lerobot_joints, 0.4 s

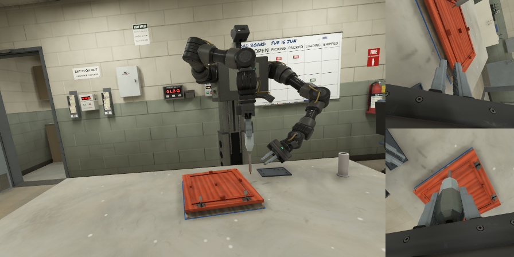R joints 101 23 -118 84 -68 13 88, 589 -229 270, 0 1 -100, 89 -46 -1, 34. L joints 59 13 -120 74 16 11 -66, 487 -96 93, 12 -92 -36, -60 -36 72, 12. Torso joints 849. Base. Camera 1255 -586 428, -97 18 -16, 20 98 -9
{"right_j1.pos": 101.4, "right_j2.pos": 23.2, "right_j3.pos": -117.7, "right_j4.pos": 83.8, "right_j5.pos": -67.7, "right_j6.pos": 13.2, "right_j7.pos": 87.8, "right_grip.pos": 31, "left_j1.pos": 58.6, "left_j2.pos": 13.2, "left_j3.pos": -120.4, "left_j4.pos": 73.9, "left_j5.pos": 16.2, "left_j6.pos": 11.1, "left_j7.pos": -66.4, "left_grip.pos": 11, "t1.pos": 849.1, "forward.pos": 0.0, "left.pos": 0.0, "turn_left.pos": 0.0}

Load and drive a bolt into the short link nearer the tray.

{"right_j1.pos": 99.1, "right_j2.pos": 19.8, "right_j3.pos": -123.1, "right_j4.pos": 62.5, "right_j5.pos": -66.1, "right_j6.pos": 21.0, "right_j7.pos": 71.9, "right_grip.pos": 22, "left_j1.pos": 61.7, "left_j2.pos": 16.6, "left_j3.pos": -112.0, "left_j4.pos": 85.2, "left_j5.pos": -6.7, "left_j6.pos": -3.1, "left_j7.pos": -24.8, "left_grip.pos": 9, "t1.pos": 846.9, "forward.pos": 0.0, "left.pos": 0.0, "turn_left.pos": 0.0}
